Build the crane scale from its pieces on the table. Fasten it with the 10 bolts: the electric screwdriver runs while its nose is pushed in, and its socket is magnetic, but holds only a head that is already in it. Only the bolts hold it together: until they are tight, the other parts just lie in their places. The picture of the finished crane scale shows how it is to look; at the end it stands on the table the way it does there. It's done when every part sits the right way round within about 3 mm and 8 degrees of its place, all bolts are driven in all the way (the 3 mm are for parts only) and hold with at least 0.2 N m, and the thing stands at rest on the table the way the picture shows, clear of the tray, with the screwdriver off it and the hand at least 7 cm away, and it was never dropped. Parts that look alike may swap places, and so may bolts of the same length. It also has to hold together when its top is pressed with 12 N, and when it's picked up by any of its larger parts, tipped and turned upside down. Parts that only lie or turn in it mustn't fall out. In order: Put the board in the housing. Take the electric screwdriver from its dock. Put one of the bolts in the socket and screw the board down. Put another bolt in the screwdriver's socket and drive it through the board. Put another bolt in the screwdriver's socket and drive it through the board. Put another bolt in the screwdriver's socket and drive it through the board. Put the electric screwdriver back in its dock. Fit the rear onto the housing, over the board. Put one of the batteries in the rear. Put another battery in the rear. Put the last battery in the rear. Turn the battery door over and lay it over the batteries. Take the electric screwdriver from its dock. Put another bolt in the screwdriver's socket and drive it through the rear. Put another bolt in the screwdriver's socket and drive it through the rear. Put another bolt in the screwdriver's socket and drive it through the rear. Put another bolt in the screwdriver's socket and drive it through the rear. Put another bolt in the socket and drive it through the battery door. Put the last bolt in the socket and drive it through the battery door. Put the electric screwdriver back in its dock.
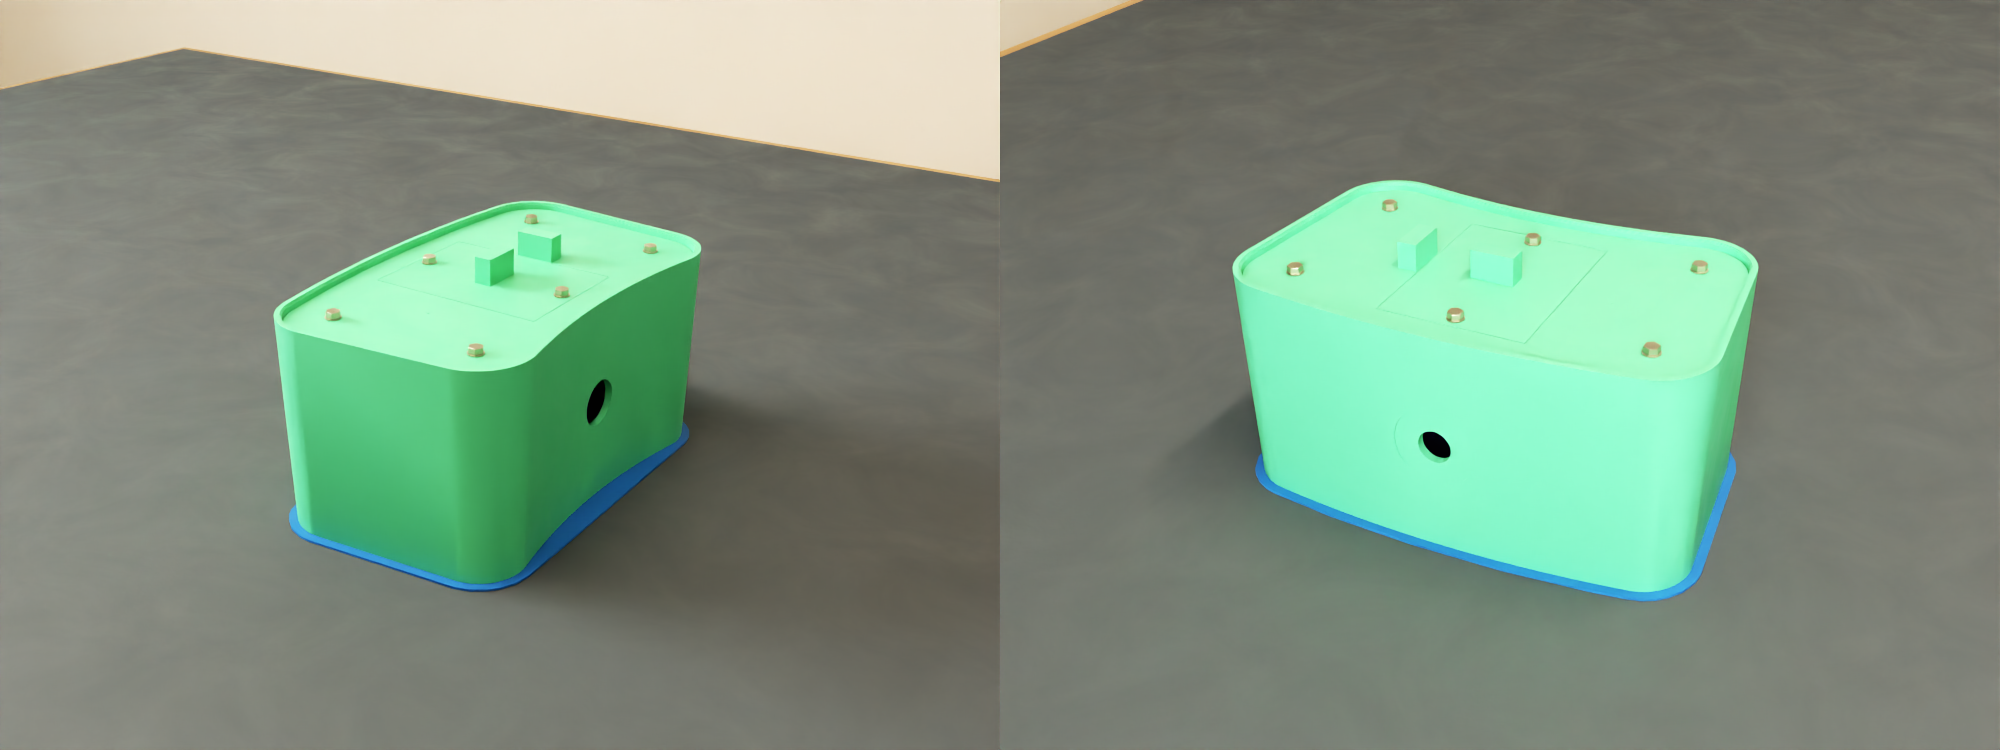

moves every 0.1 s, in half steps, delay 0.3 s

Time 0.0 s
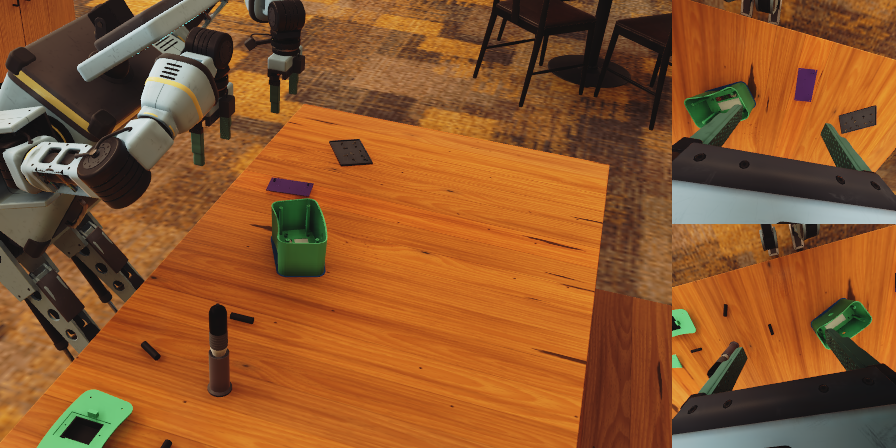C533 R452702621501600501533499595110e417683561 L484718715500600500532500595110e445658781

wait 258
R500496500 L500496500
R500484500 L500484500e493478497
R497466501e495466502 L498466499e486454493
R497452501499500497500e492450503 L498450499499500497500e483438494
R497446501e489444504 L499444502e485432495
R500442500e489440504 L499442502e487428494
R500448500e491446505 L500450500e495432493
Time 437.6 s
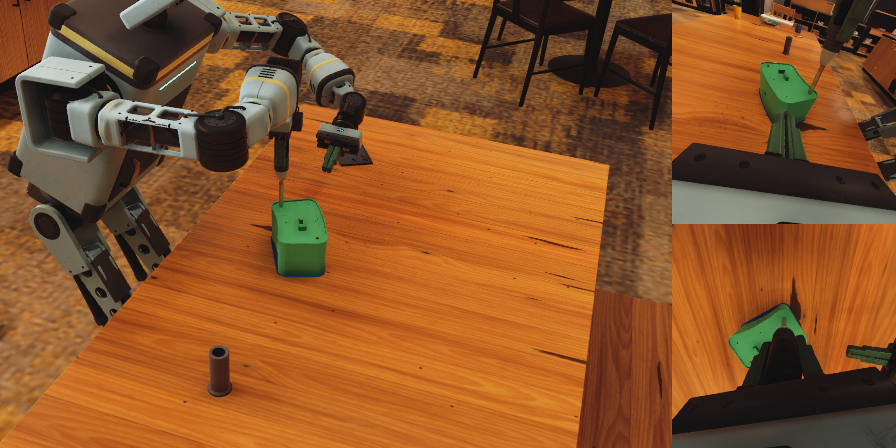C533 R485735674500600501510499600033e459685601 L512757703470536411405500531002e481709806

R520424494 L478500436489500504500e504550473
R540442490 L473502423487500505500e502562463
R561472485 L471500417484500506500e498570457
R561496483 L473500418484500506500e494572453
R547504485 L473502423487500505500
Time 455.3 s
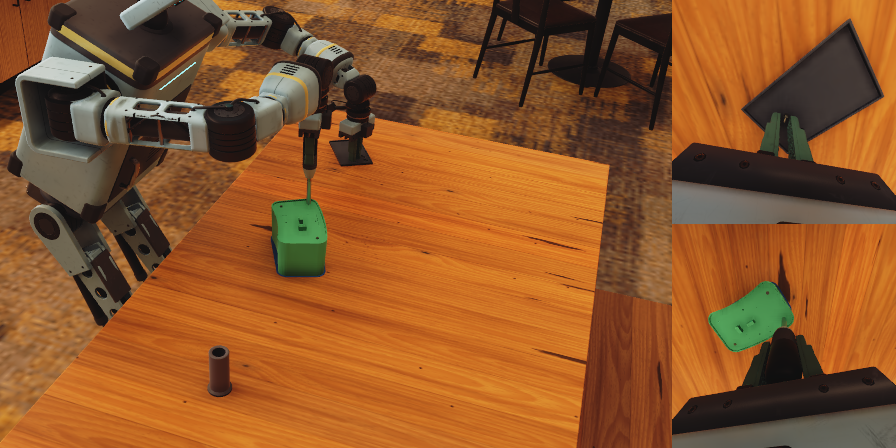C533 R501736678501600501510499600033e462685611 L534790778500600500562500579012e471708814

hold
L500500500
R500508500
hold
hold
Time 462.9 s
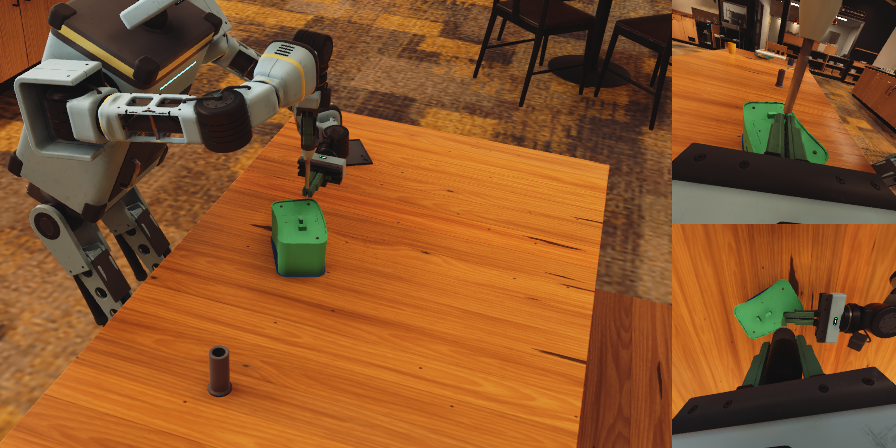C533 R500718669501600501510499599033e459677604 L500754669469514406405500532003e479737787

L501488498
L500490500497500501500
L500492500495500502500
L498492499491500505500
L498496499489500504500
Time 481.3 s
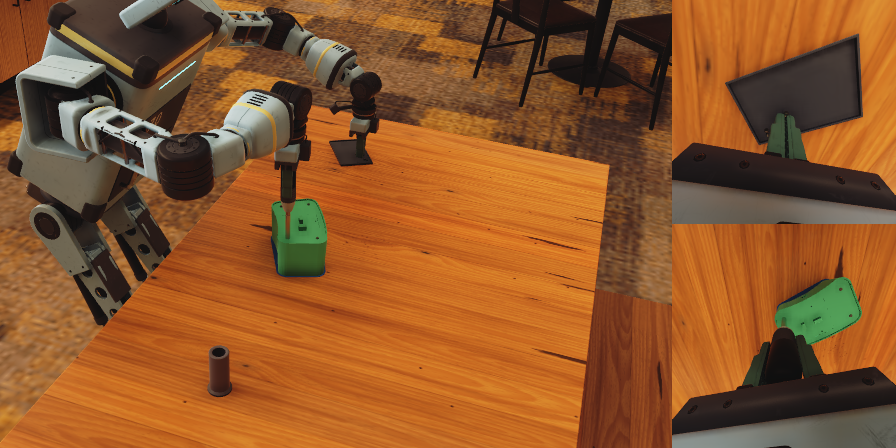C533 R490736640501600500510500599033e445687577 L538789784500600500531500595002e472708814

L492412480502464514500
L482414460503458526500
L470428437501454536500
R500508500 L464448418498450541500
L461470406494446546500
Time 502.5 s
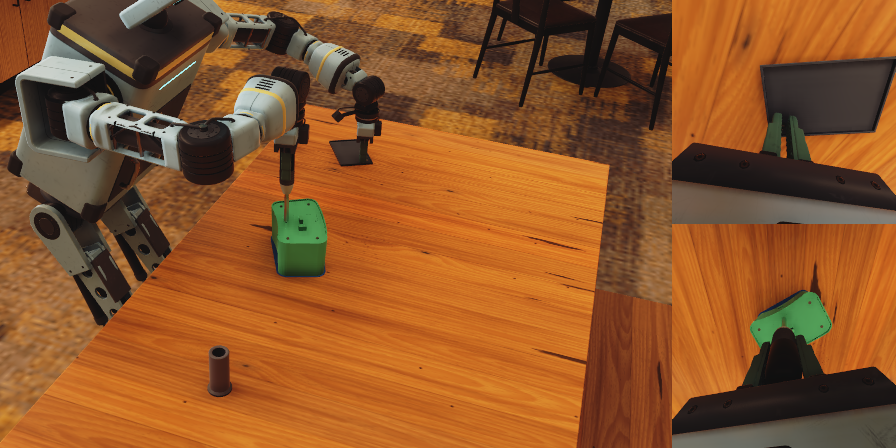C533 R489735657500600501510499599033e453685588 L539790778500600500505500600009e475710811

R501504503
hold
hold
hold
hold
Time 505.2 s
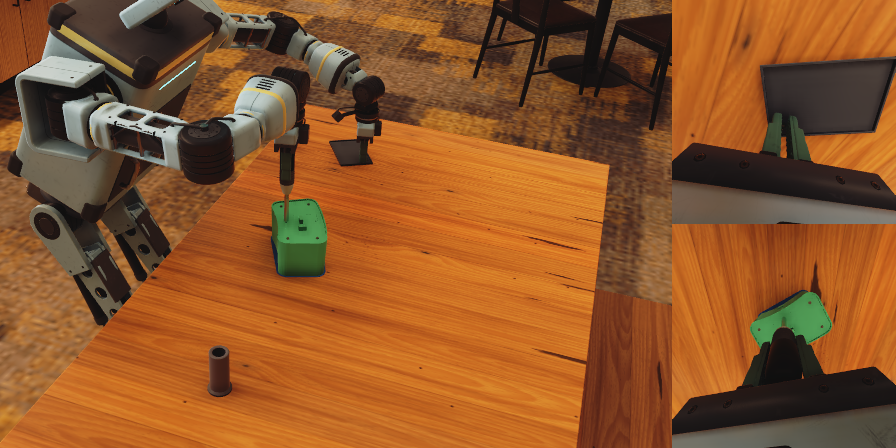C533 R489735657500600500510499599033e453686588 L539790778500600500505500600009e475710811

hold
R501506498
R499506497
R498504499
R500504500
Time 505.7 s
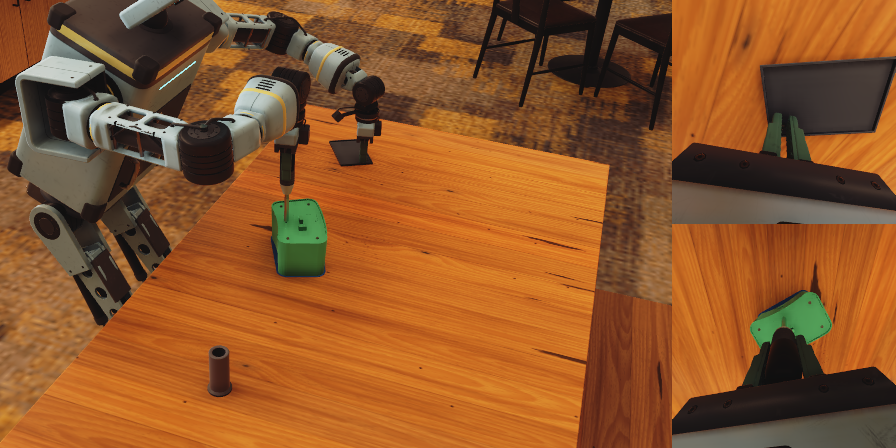C533 R489735657500600501510499599033e453686588 L539790778500600500505500600009e475710811

R503506499
hold
hold
R501504498
R498504499
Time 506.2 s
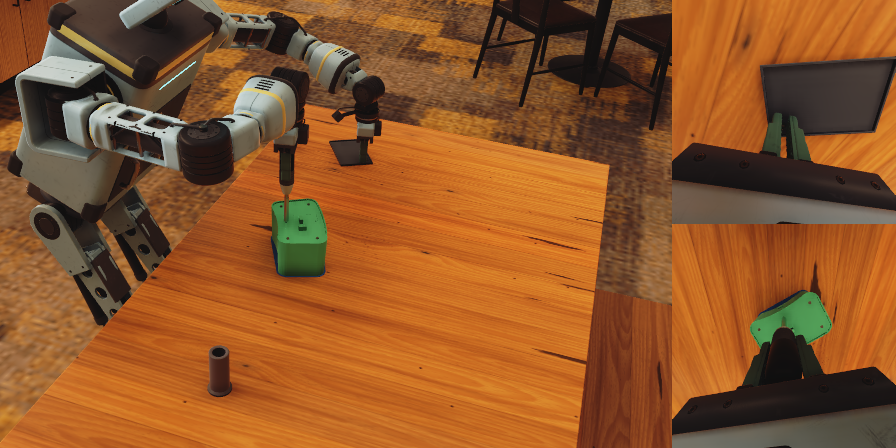C533 R489735657500600501510499599033e453686588 L539790778500600500505500600009e475710811

R499506502
R498506504
R501504503
R503504499
hold
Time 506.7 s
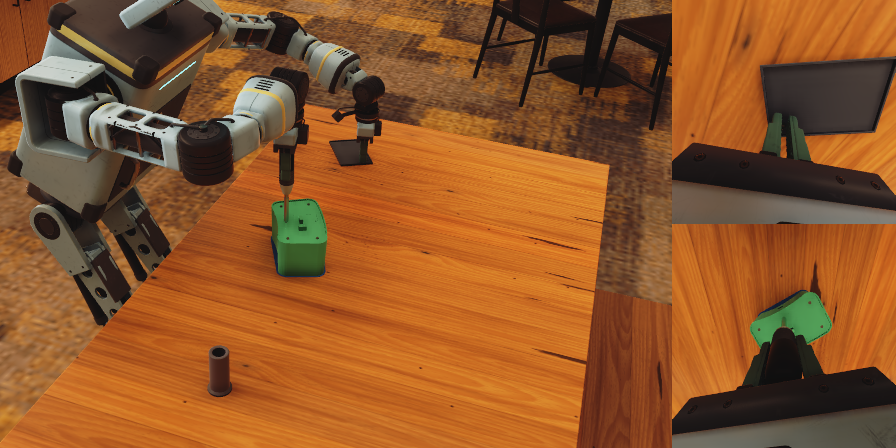C533 R488735657501600500510500599033e453685588 L539790778500600500505500600009e475710811

R501506498
hold
hold
R501504503
R503506504
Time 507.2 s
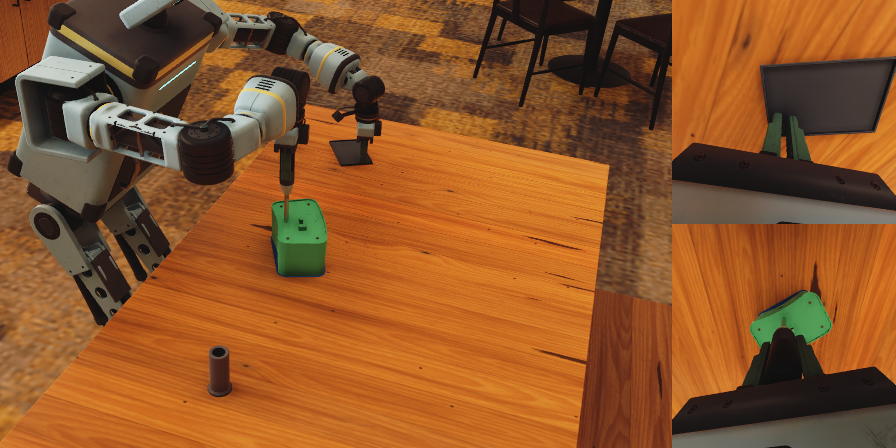C533 R489735657501600501510499599033e453686588 L539790778500600500505500600009e475710811

R503506504
R504504502
R502504501
hold
hold
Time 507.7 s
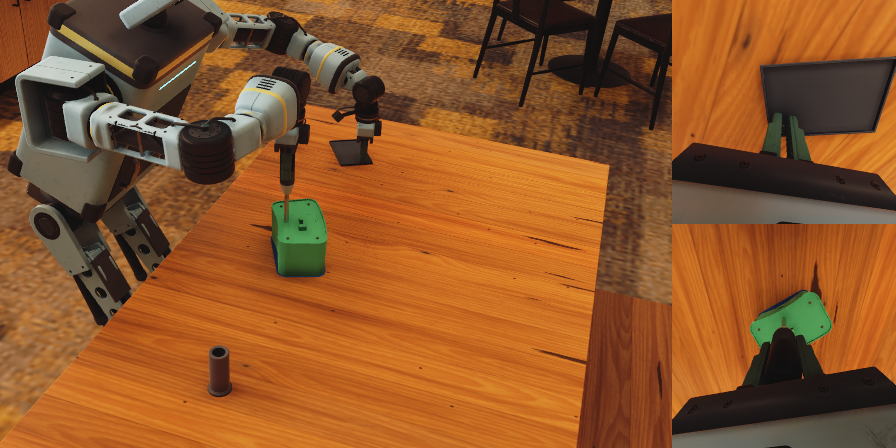C533 R489735657500600500511500599033e454685589 L539790778500600500505500600009e475710811

hold
R500506500
R502506501
R504504502
R503504499
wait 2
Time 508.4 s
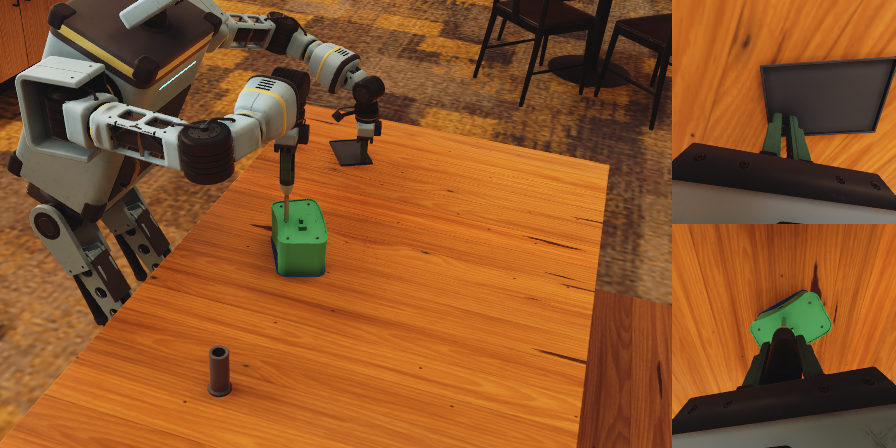C533 R489735657500600500511500599033e454686589 L539790778500600500505500600009e475710811

R502506501
hold
hold
R503504499
hold
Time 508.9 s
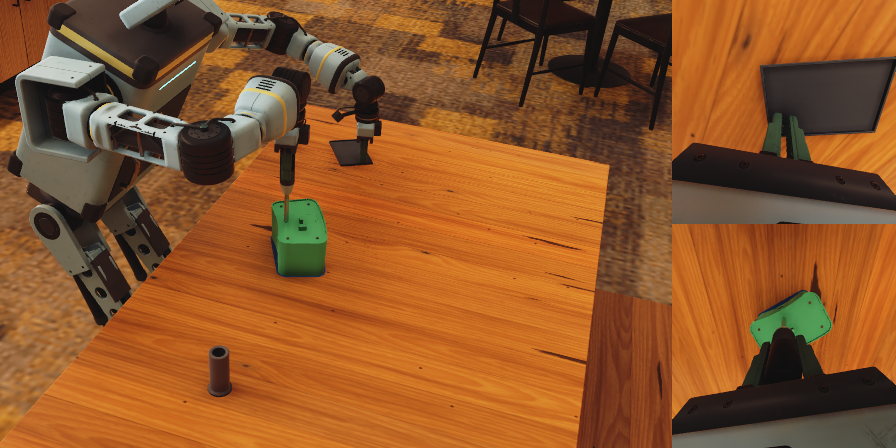C533 R489735657500600500510500599033e453686589 L539790778500600500505500600009e475710811

R501506498
hold
hold
R503504499
R505504498
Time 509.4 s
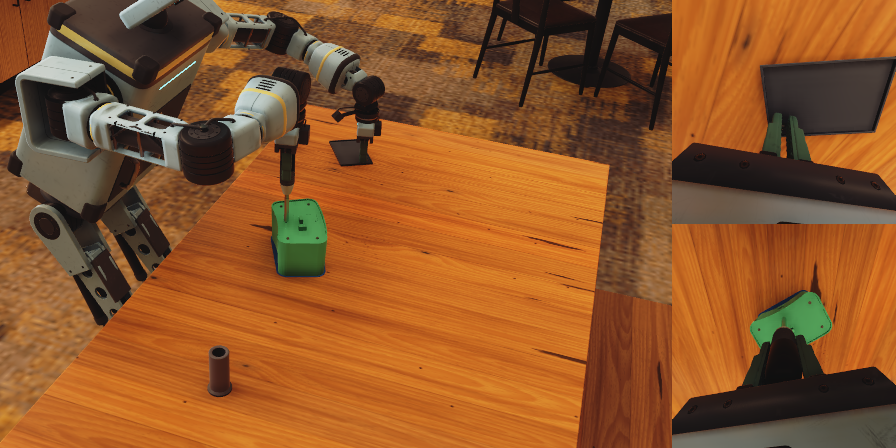C533 R489735657500600501510499599033e453686588 L539790778500600500505500600009e475710811

R504504495
R502506496
hold
R500504496
R502504496
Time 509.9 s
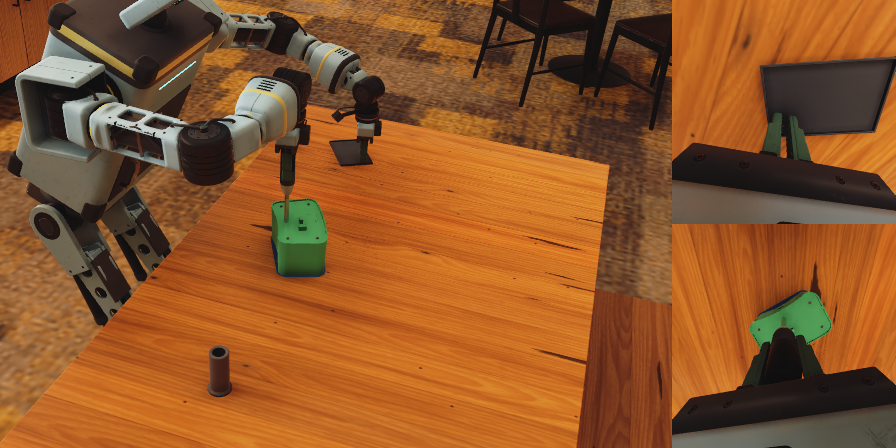C533 R489735657500600501510499599033e453686588 L539790778500600500505500600009e475710811

hold
R503506499
hold
hold
R500504496
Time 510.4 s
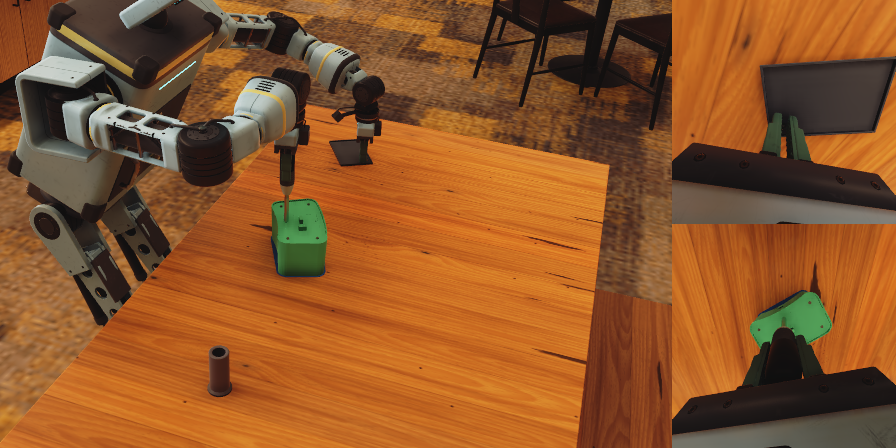C533 R489735657500600501510499599033e453686588 L539790778500600500505500600009e475710811

R499504497
R497506496498500499500
hold
R498504499
R496504500
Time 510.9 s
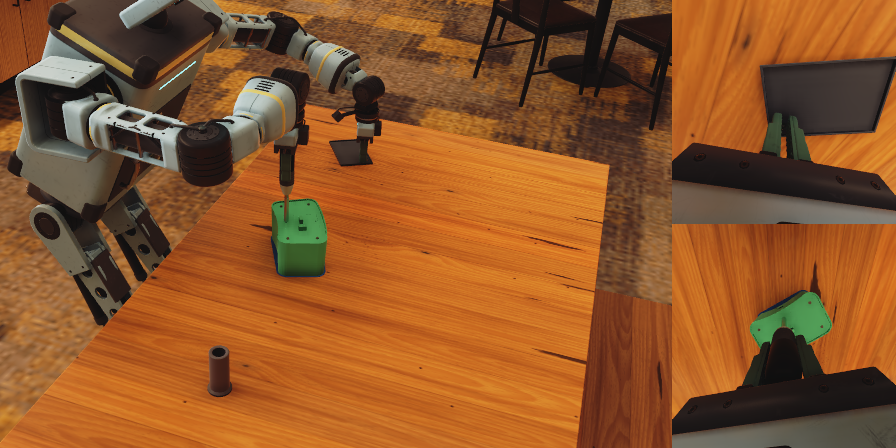C533 R488735657501600501510499599033e453686588 L539790778500600500505500600009e475710811

R497506501
R497506501
R496506503
hold
R498504504
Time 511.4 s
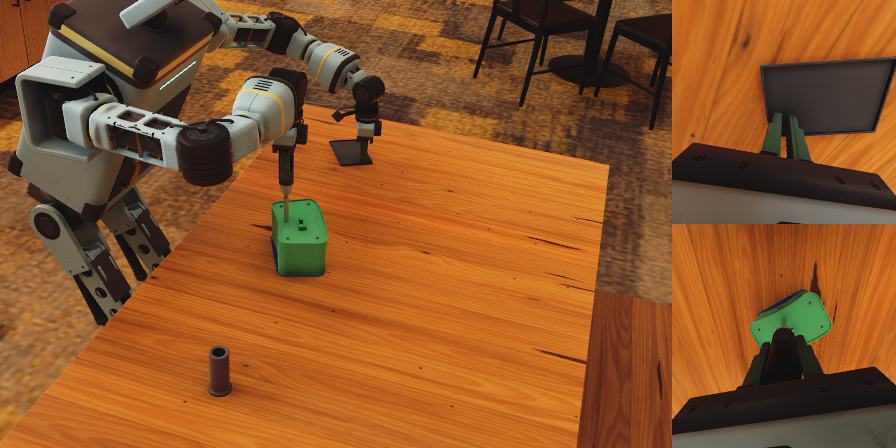C533 R488735657502600501510499599033e453686588 L539790778500600500505500600009e475710811

R500506504
R499506506
R500506504
hold
R499504502
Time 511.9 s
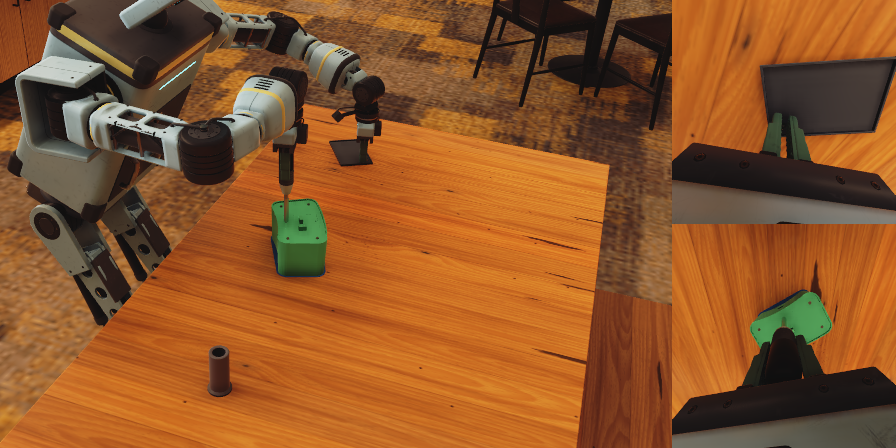C533 R488735658501600499510501599033e454685589 L539790778500600500505500600009e475710811

hold
R499506502
R499506502
R501506503
hold
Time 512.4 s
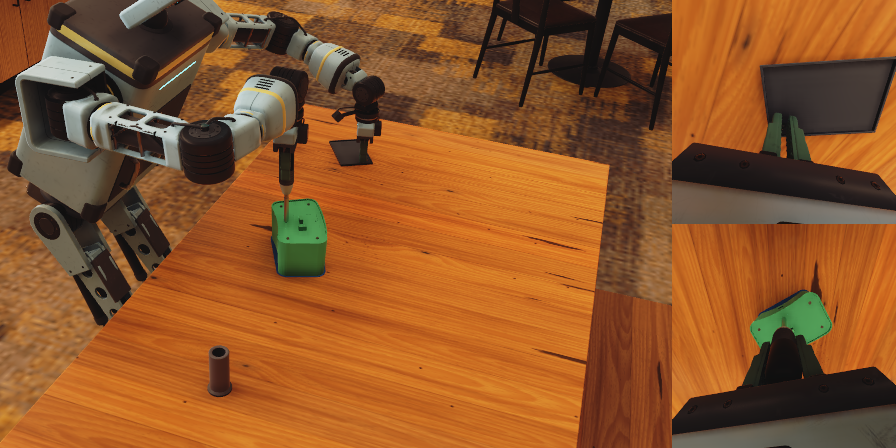C533 R488735658501600499510501599033e454685589 L539790778500600500505500600009e475710811

R499504502
hold
R499506502
hold
R501506503
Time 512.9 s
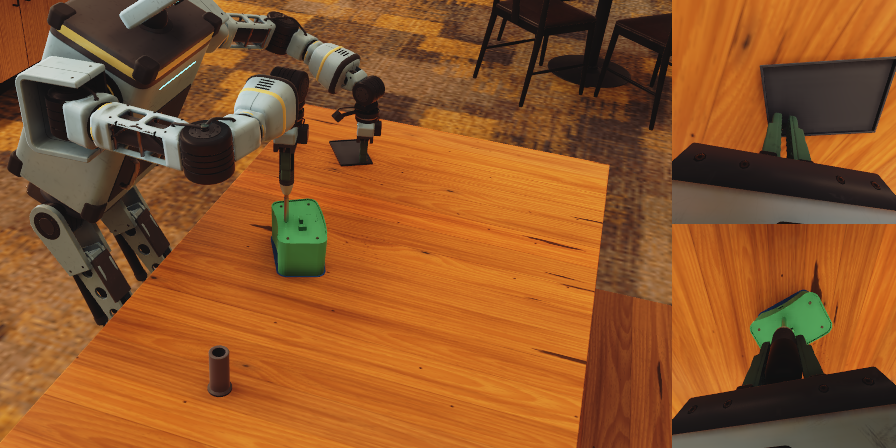C533 R488735658501600499510500599033e453686589 L539790778500600500505500600009e475710811

hold
R501504503
hold
R500506500
R500506500
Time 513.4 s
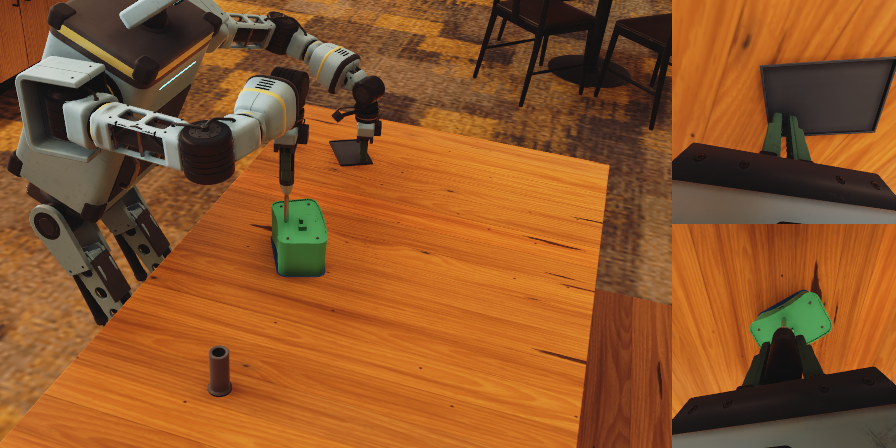C533 R488735658501600499510501599033e454686589 L539790778500600500505500600009e475710811

R501504503
R503504504
R501506503
hold
hold
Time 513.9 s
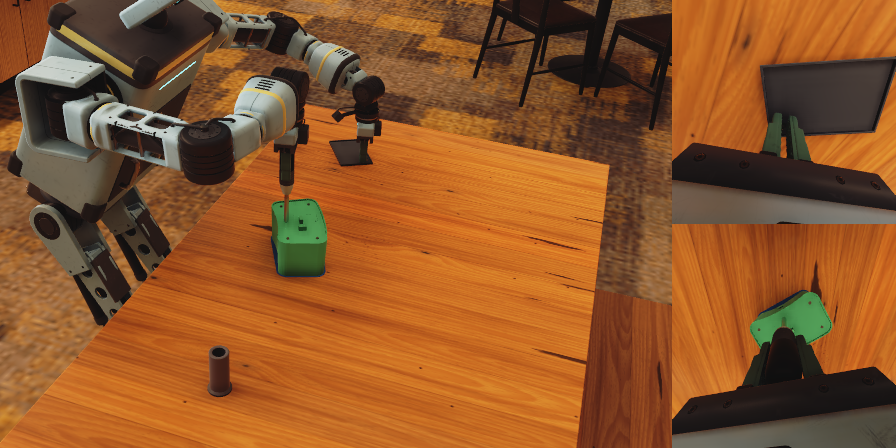C533 R489735658500600499510501599033e454686589 L539790778500600500505500600009e475710811

hold
R500504500
R500506500500500500500
hold
R504506502
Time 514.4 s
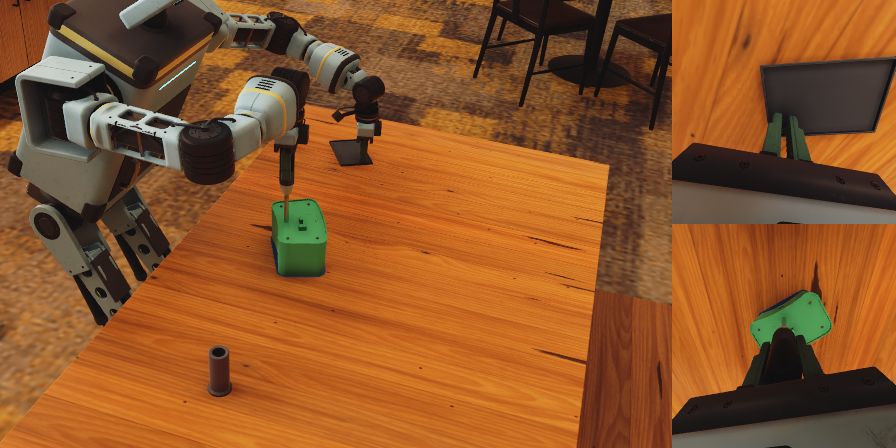C533 R488735657501600500510500599033e453686589 L539790778500600500505500600009e475710811

R503504499500500500500
hold
R500506500
R500506500
hold
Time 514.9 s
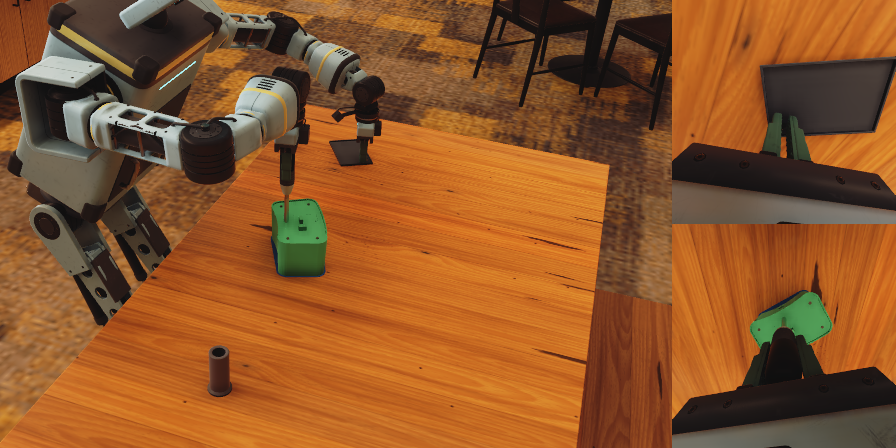C533 R489735658500600499510501599033e454686589 L539790778500600500505500600009e475710811

R503504499
R504506500
R507506499
R507504499
R503504499
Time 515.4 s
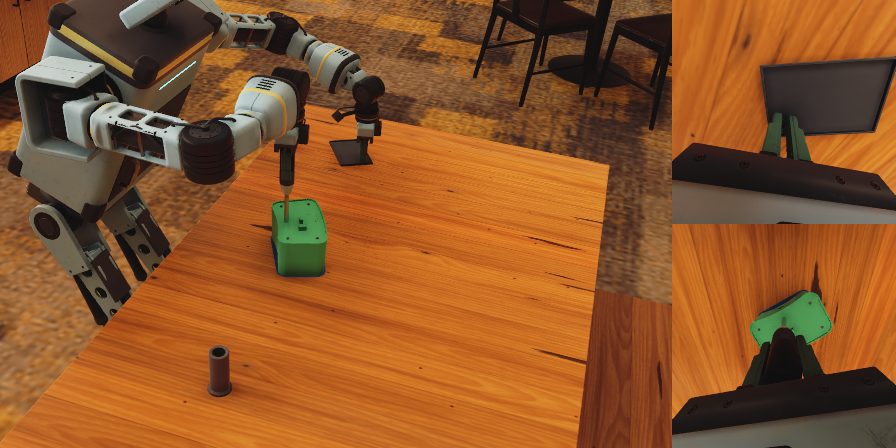C533 R489736658500600499510501599033e454686589 L539790778500600500505500600009e475710811

R501506498
R501506498
hold
hold
R504504497
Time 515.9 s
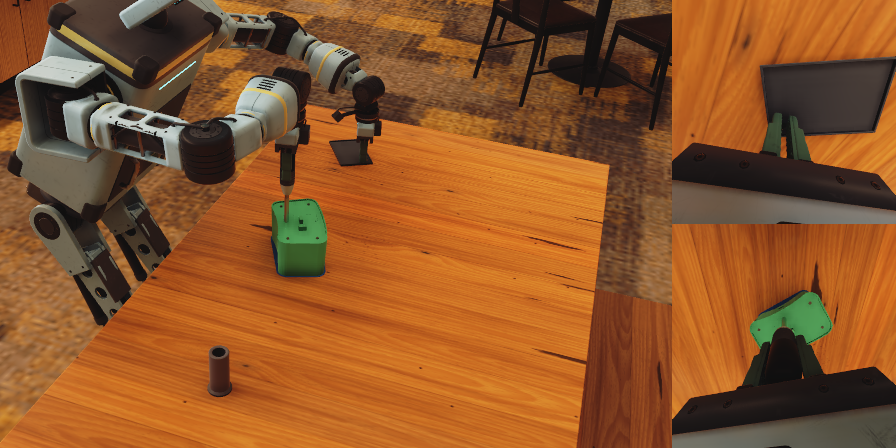C533 R489736658500600499510501599033e454686589 L539790778500600500505500600009e475710811

R506504496
hold
R507506495
R506506492
R505504494
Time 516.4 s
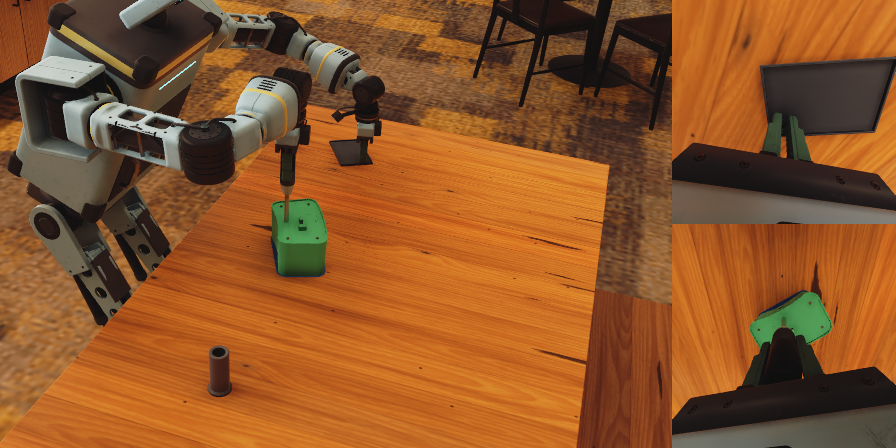C533 R489736657499600500510500600033e454686589 L539790778500600500505500600009e475710811

R504504497
R503504499
hold
R504506497
hold
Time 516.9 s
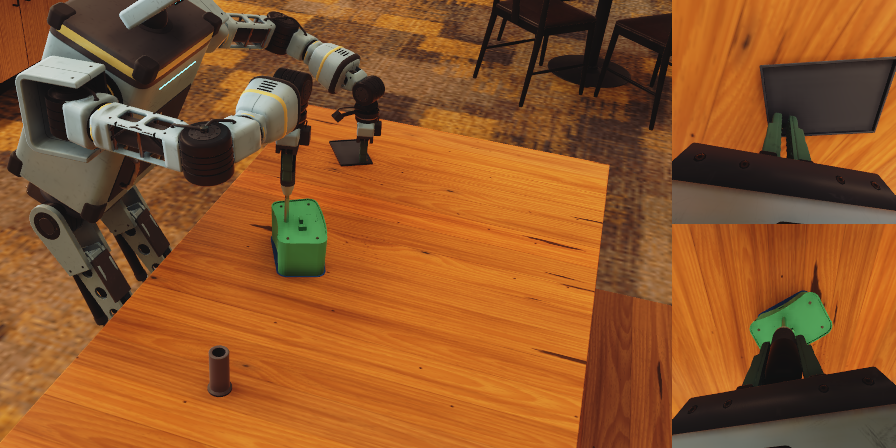C533 R489736657499600500510500600033e453686589 L539790778500600500505500600009e475710811

R503504495
R504504497497500496500
hold
hold
R502506496
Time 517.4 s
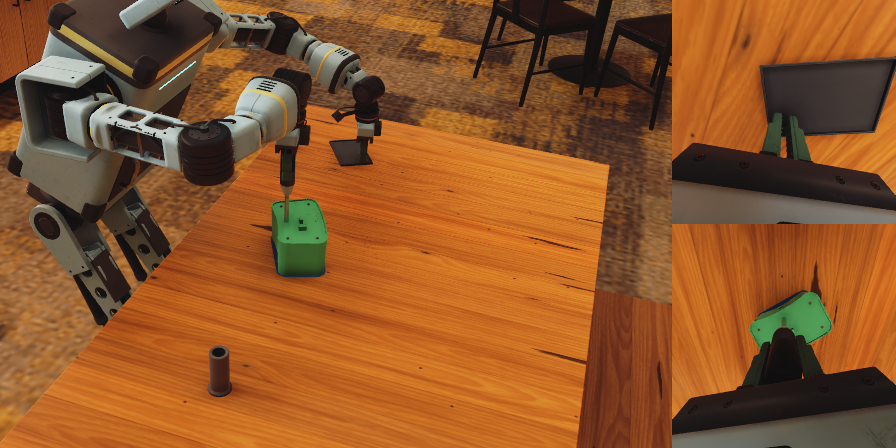C533 R489736657499600501510500600033e453686589 L539790778500600500505500600009e475710811

hold
hold
R503504495
R502504496
hold
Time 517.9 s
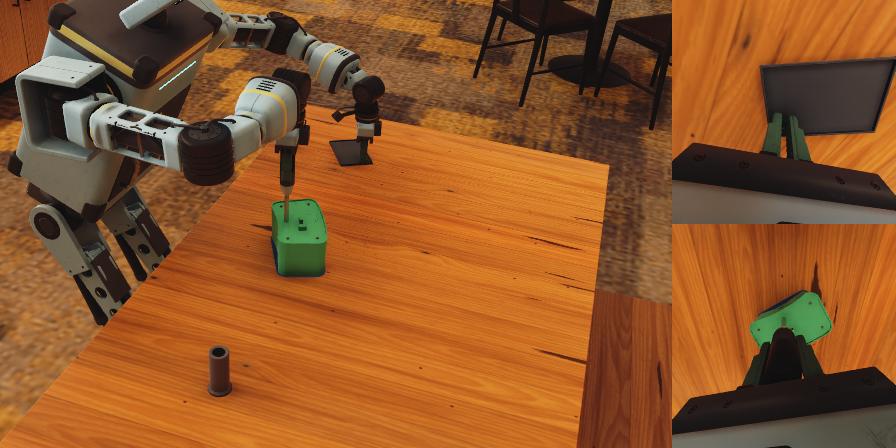C533 R489736657500600500510500600033e453686589 L539790778500600500505500600009e475710811

hold
R502506496
hold
R502506492
R503504495
R501504498
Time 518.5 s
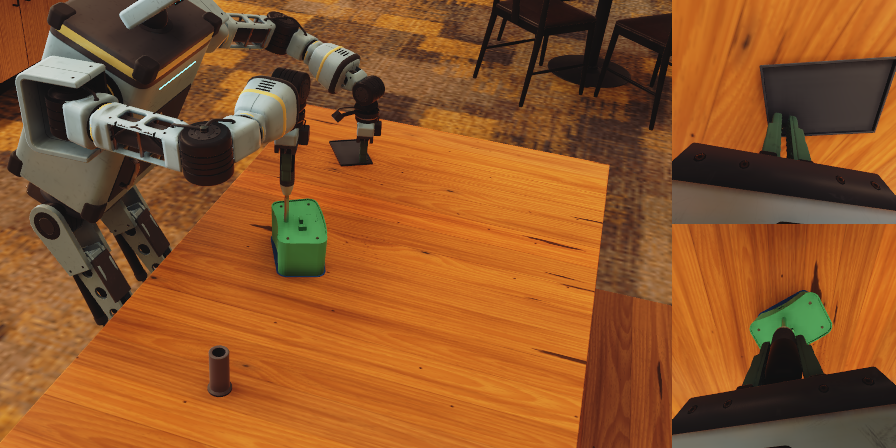C533 R489736657500600500510500600033e453686588 L539790778500600500505500600009e475710811

R501506498
hold
hold
R502504496
R501504494
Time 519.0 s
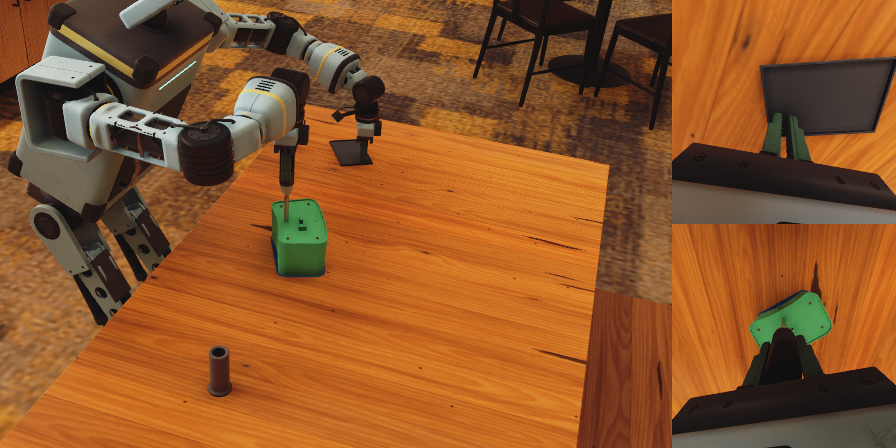C533 R489736657501600500510500600033e453686588 L539790778500600500505500600009e475710811

R500506491
R498506490
hold
R501504494
R502506496
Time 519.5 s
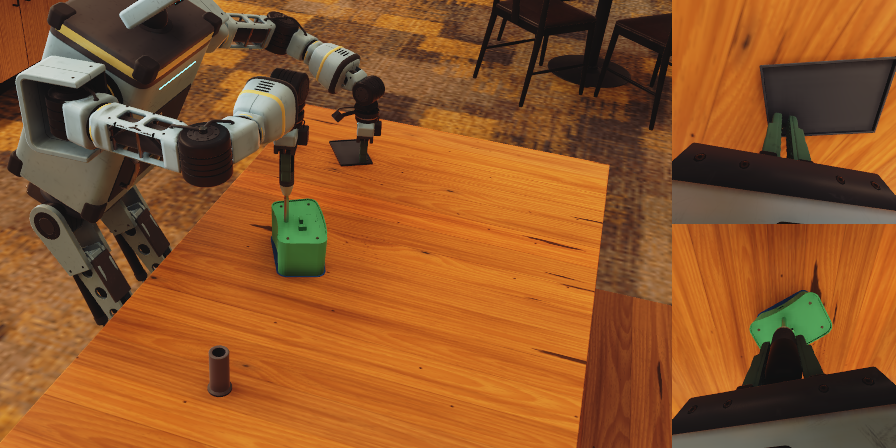C533 R488736657501600501510498600033e453686587 L539790778500600500505500600009e475710811

hold
hold
hold
Re506584512
hold
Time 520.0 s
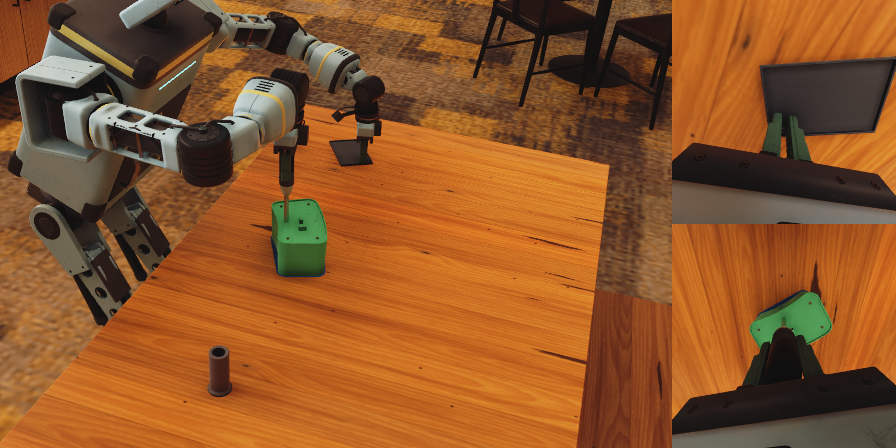C533 R488736657501600501510499600033e453686588 L539790778500600500505500600009e475710811

hold
hold
hold
L500502500500500500491
R500508496
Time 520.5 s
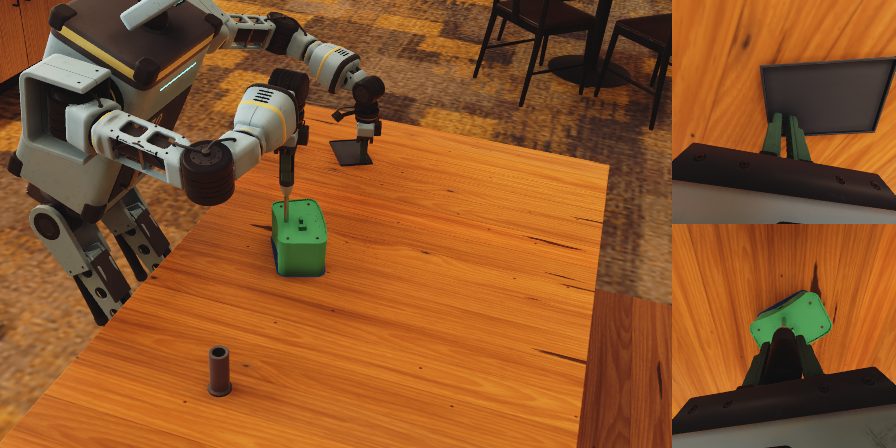C533 R488736657501600501510499600033e453697589 L539790778500600500505500600009e475710811

R500512496e500490500
R500514496e500482500
R500512496
R501512494e502492501 L498496499
L493488501
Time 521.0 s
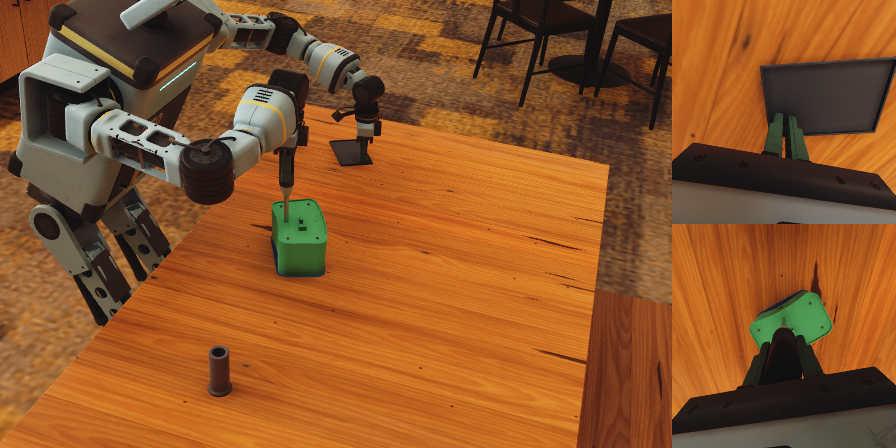C533 R488736657501600501510499600033e453695589 L539790778500600500505500600006e475710811

L487486505
R500512496 L480494506
L480506504
R501514494 L489512504
L497510501
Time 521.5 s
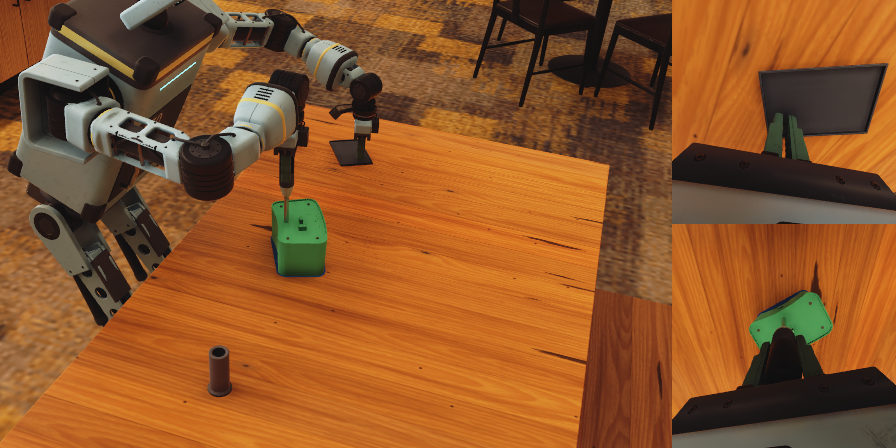C533 R488737657501600501510499600033e453694588 L536788778500600500505500600006e472708814

L500506500500500500514
L501502498500500500506
hold
L510500498
R500514496 L523500498
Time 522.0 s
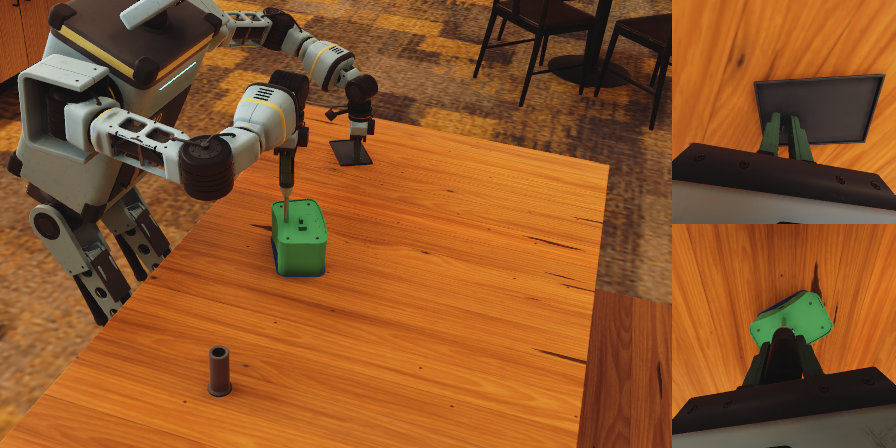C533 R488737657501600501510499600033e453694588 L535790779500600500505500600019e471708814

L525500499
L519502498
R501514494 L512502499
L507502499500500500488
hold
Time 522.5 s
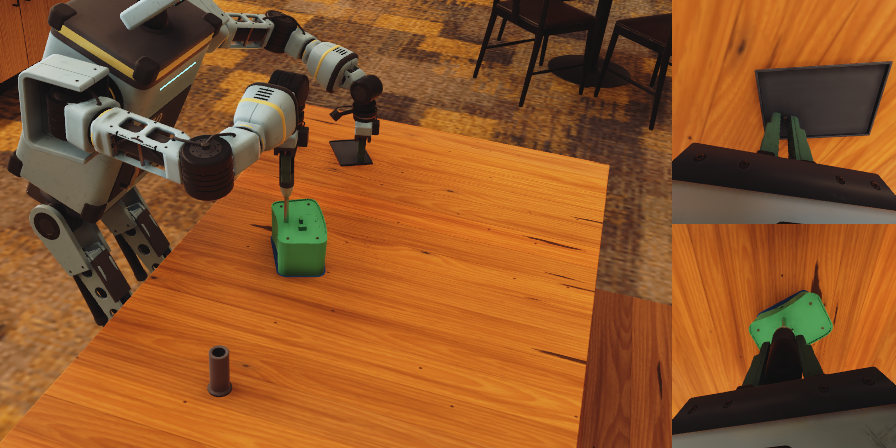C533 R488737657501600501509499600033e453694589 L539790779500600500505500600012e474710812

R501516494
hold
hold
hold
hold
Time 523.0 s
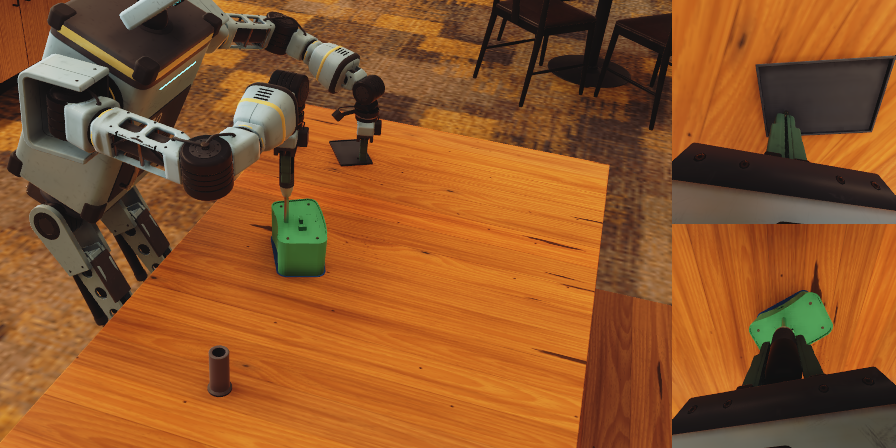C533 R488737657501600501510499600033e453694588 L539790779500600500505500600002e474710811

hold
L500500500
L500488500500498500500
L501468498500494500500e498480508
R500518496 L500442496501486503500
L495420491498476508500
L488414479498468519500
R501518494 L480418459497464530500
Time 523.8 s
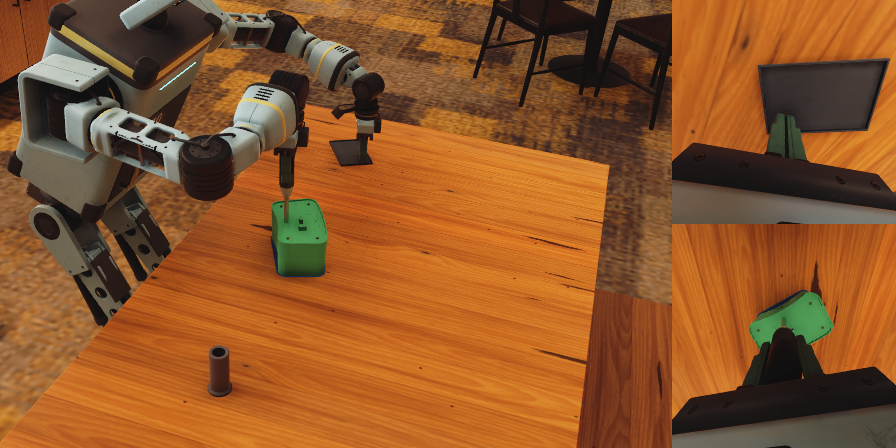C533 R488737657501600501510499600033e453694589 L539785779500600500502500600002e474707813

L473434436493460537500
L466452419489456541500
L461470406484454543500
L460484399479454543500e523516471
L459492396475454543500
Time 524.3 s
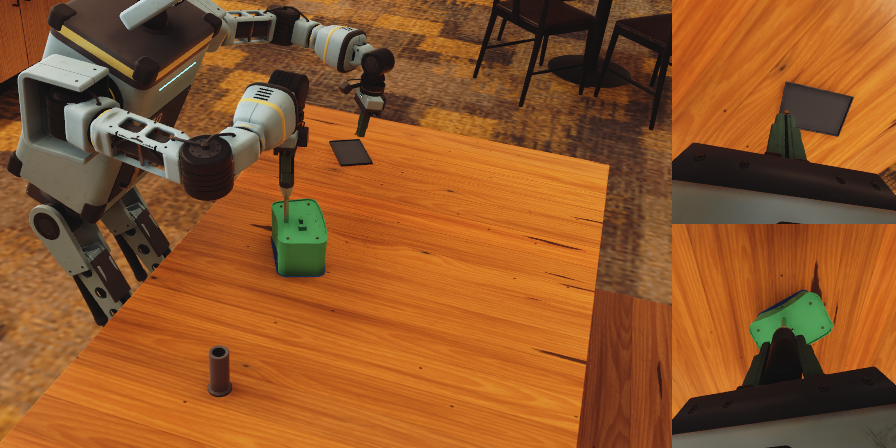C533 R488737657501600501510499600033e453694589 L534764768478597492469501595002e479705808

L463492393469452541500
L464494394467452537500
L466492395464454534500
L468492396462456528500
L472492398462458524500e475522515
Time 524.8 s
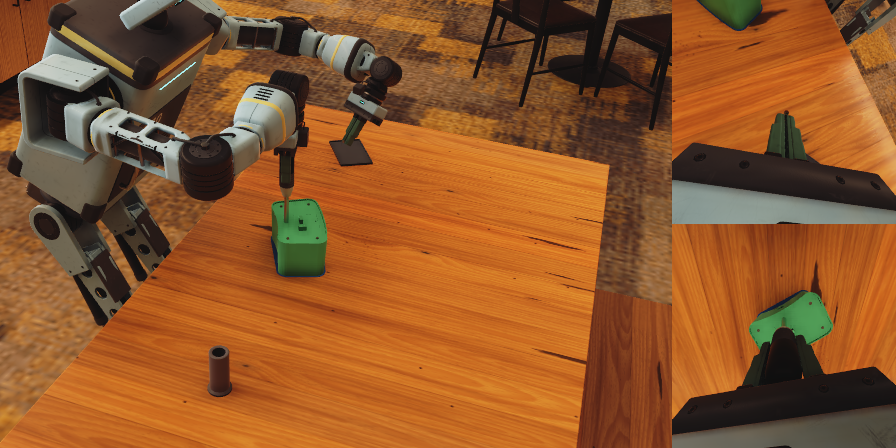C533 R488737657501600501510499600033e453694589 L523760740454577456431500573002e482711803

L472492402464462520500
L474494407468466516500
L478498425475474510500
L486498447484482506500
L492500470492490503500
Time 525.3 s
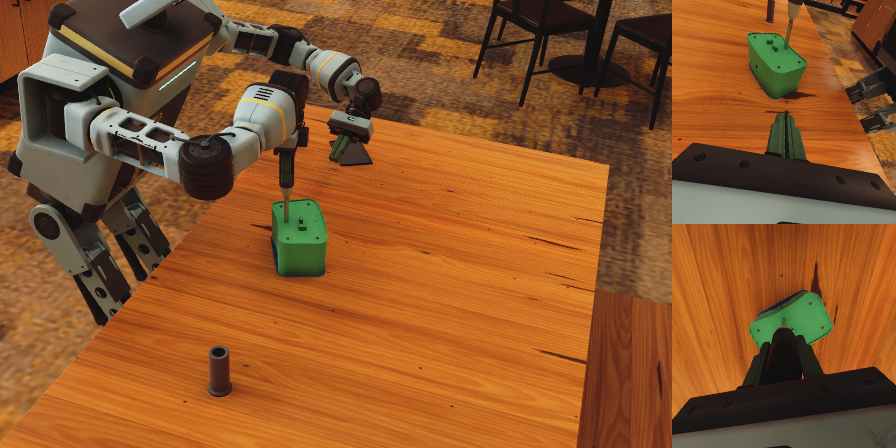C533 R488737657501600501510499600033e453694589 L514758713462545419409500542002e476719806

hold
hold
hold
hold
hold
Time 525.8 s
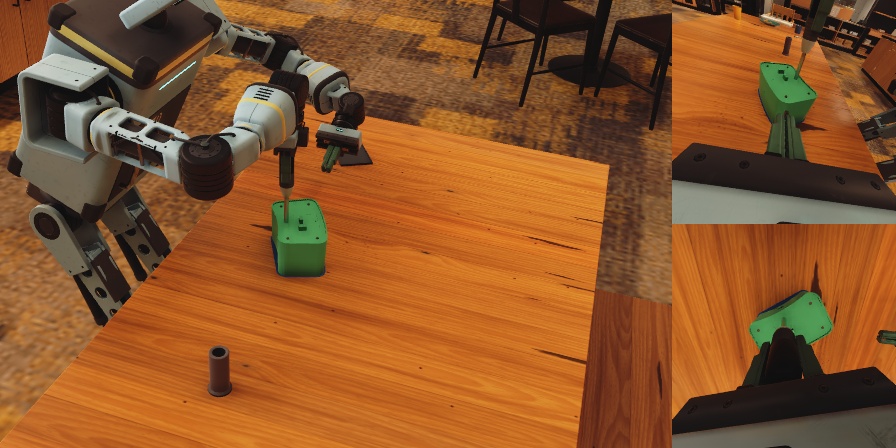C533 R488737657501600501510499600033e453694589 L511757703470535411405499531002e475721806

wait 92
R501516494
R501504494
R501486494 L502500496
R500460496e504452502 L495500482497500501500
R501438498e504432506 L488500465493500501500
R510422511 L480500444490500502500
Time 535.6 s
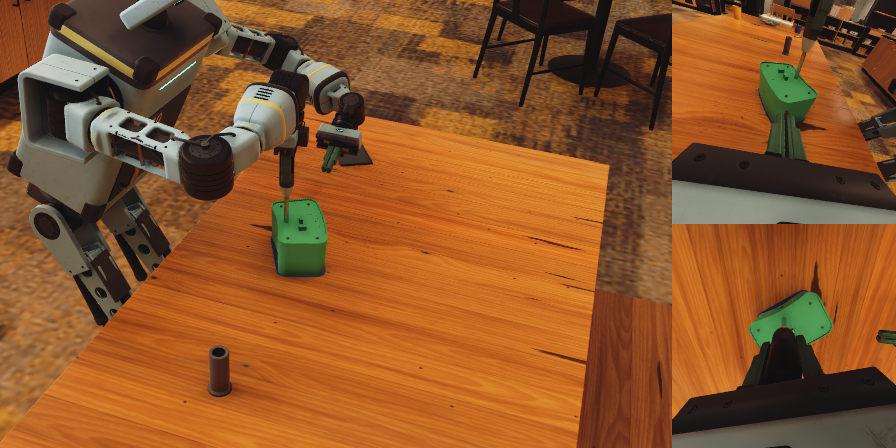C533 R489735657501600501510499600033e453693588 L511757703470535411405500531002e475722806

R522424524e509430531 L477500429488500503500
R538456541 L473504418486500506500e512538457
R549486550 L471502417484500506500
R543502545 L471502422485498504500
R530504530 L472504429487498505500
